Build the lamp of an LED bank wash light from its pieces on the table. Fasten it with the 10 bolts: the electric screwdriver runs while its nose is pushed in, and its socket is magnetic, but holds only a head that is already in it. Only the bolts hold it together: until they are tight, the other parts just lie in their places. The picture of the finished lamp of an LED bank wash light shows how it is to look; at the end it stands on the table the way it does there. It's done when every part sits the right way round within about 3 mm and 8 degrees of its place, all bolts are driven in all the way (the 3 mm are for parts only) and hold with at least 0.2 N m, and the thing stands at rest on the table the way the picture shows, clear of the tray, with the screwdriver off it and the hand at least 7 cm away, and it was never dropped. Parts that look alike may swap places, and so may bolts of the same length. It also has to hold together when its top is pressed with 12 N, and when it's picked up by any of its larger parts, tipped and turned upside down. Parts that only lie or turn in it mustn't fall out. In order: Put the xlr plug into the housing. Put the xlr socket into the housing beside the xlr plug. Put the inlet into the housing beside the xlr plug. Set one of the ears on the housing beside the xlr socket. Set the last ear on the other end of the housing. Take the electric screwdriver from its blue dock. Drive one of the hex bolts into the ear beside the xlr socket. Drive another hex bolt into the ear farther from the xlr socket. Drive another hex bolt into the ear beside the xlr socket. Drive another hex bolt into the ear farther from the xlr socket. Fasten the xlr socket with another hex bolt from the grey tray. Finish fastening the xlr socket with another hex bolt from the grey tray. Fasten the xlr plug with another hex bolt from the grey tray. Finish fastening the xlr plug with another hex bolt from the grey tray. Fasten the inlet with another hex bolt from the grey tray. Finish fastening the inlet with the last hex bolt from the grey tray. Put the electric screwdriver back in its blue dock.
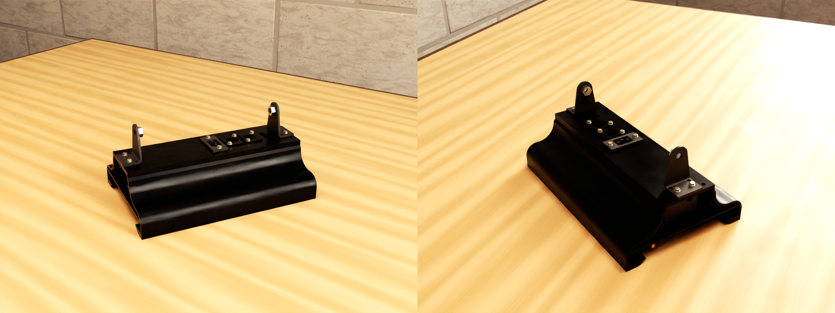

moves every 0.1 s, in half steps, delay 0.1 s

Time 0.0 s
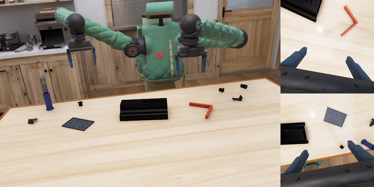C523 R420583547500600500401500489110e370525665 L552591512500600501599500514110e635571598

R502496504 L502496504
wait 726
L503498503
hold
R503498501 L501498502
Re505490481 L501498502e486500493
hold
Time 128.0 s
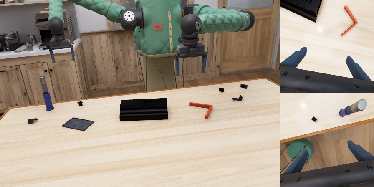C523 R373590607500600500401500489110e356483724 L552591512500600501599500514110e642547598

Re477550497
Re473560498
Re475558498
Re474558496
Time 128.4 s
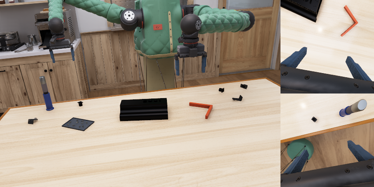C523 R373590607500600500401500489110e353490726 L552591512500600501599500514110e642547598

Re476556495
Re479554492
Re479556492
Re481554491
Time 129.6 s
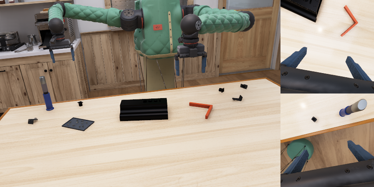C523 R373590607500600500401500489110e345517731 L552591512500600501599500514110e642548598

Re491540484
Re491540484
Re491538484
Re493538483
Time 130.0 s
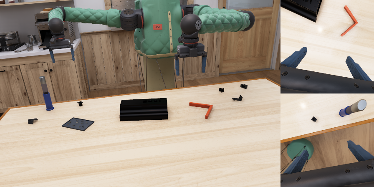C523 R373590607500600500401500489110e344525732 L552591512500600501599500514110e642547598

Re493536483
Re493536483
Re496530484
Re496532484
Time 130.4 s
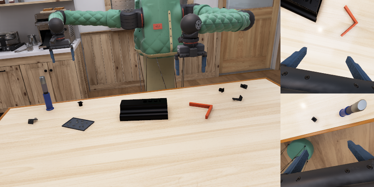C523 R373590607500600500401500489110e343532732 L552591512500600501599500514110e643547598

Re495534483
Re495528483
Re497530482
Re497530482
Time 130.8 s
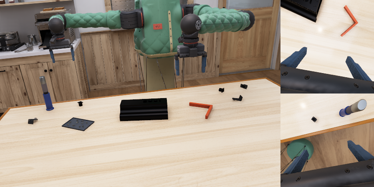C523 R373590607500600500401500489110e342539731 L552591512500600501599499514110e643547598

Re497528482
hold
hold
hold
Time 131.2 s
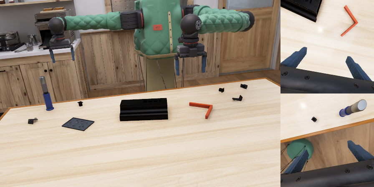C523 R373590607500600500401500489110e342544731 L552591512500600501599499514110e642548598

hold
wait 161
R504502498500504500460 L506500508500498500460
R508514494500510500460 L513506516500498500460
R516530487500518500460 L526514530501496502460
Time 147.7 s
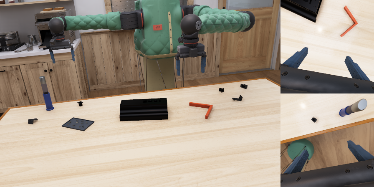C523 R374592606500600500400500491107e342544730 L552592513500600501599499515094e643548599

R524546479498528501460 L539522551502490504460
R530560474498536501468 L546528563502488504467
R534570473500540500500 L547532565503488501500
R531572472500542500500e496508439 L545534566503488501500
